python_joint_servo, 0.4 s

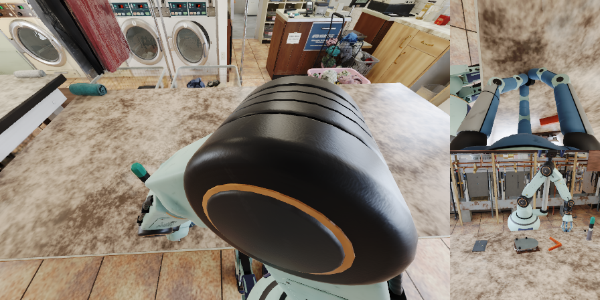R joints -63 24 123 -36 31 108, 190 352 15, 13 -4 -99, 96 -25 13, 8, tips 0 -3 144, 15 6 146, -16 7 146. Torso joints 155. Base. Camera 57 207 639, 62 -3 -78, -4 -100 0
arm.servo_j([-1.096, 0.413, 2.146, -0.623, 0.543, 1.888])
arm.gripper.move(0.008)
arm.move_thumb(0.000, -0.003, 0.144)
arm.move_index(0.015, 0.006, 0.146)
arm.move_middle(-0.016, 0.007, 0.146)
torso.move(0.155)
base.move(0.000, 0.000, 0.000)

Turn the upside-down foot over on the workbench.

arm.gripper.move(0.040)
arm.move_thumb(0.000, -0.024, 0.146)
arm.move_index(0.025, 0.013, 0.147)
arm.move_middle(-0.026, 0.015, 0.147)
